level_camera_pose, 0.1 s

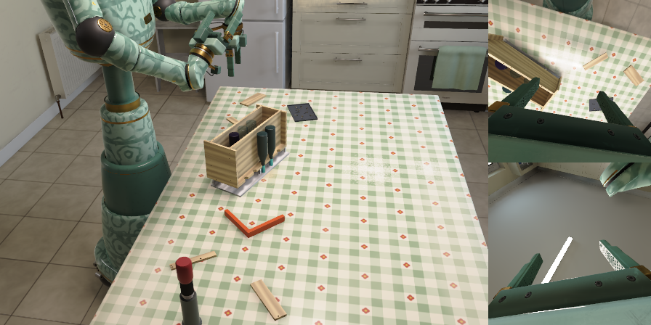R -74 416 1444, 47 -61 64, -70 18 69, 110. L -59 661 1672, 0 100 0, 18 0 98, 110. Base. Camera 1723, -2 54 84, 100 4 0
R482604611547439564430518569110 L485665668500600500518500598110 B500500500

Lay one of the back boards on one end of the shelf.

R476605614524452584460574554110
